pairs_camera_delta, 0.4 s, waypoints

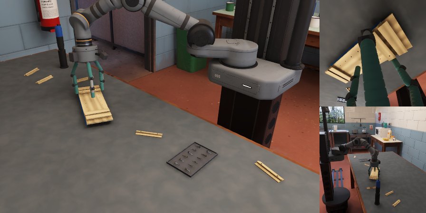R -296 -60 1271, 5 94 32, -35 -29 89, 110. Base. Camera 612, 1 -87 -49

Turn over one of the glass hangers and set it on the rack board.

grip=+7
